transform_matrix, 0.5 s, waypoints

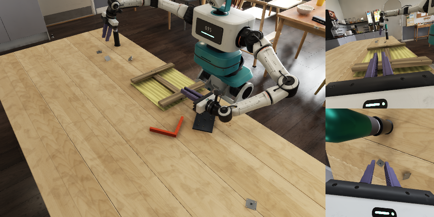R 479 -660 102, 24 -28 -93, -10 94 -32, 32. L 437 148 90, 7 -100 -4, -100 -7 0, 13. Base. Camera 1138 889 839, -46 -61 -65, -80 60 -1
right matrix: -0.966 -0.101 0.239 0.479 -0.169 0.944 -0.284 -0.660 -0.197 -0.315 -0.928 0.102; gripper: 0.032
left matrix: 0.001 -0.998 0.069 0.437 -0.035 -0.069 -0.997 0.148 0.999 -0.001 -0.035 0.090; gripper: 0.013
base: 0.000 0.000 0.000

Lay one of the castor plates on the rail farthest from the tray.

right matrix: -0.846 0.470 0.252 0.514 0.435 0.881 -0.184 -0.663 -0.309 -0.046 -0.950 0.057; gripper: 0.028
left matrix: 0.001 -0.998 0.068 0.437 -0.035 -0.068 -0.997 0.149 0.999 -0.001 -0.035 0.090
